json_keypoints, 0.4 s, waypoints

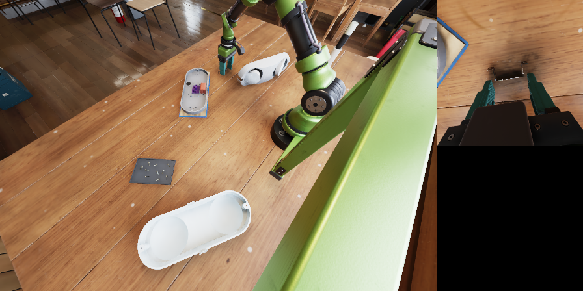R 468 -146 23, 1 0 -100, 6 -100 0, 58. Camera 21 451 527, 30 -36 -88, -77 -64 0
{"arm": {"points": [466.1, -146.9, 142.6, 465.6, -107.3, 22.7, 470.1, -185.6, 22.5]}}

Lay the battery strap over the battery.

{"arm": {"points": [467.6, -149.1, 133.8, 466.9, -108.0, 14.4, 472.1, -186.2, 13.2]}}
